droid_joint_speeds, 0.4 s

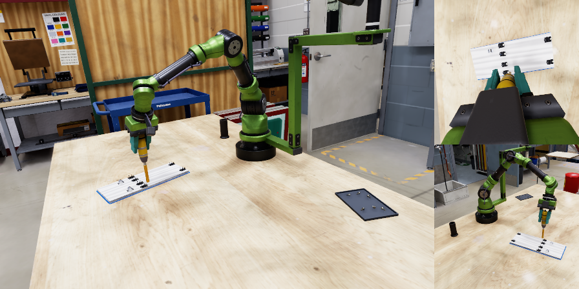R joints -41 35 -38 88 -25 71 68, 475 31 151, 11 -41 -91, -97 -24 -1, 33. Camera 621 1013 473, -38 -86 -33, -90 43 -8

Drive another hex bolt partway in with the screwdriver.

[0.03, 0.04, 0.01, -0.04, 0.02, 0.00, -0.02, 1.00]
